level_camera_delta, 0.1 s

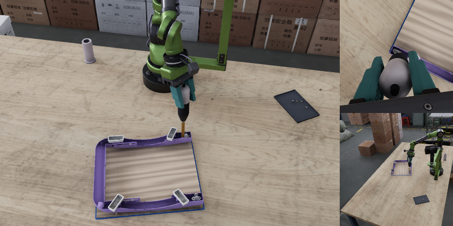R 46 757 800, 21 95 -23, -74 0 -67, 37. Camera 961, 0 71 70, 100 0 0

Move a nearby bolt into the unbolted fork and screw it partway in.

R499490500499500500464
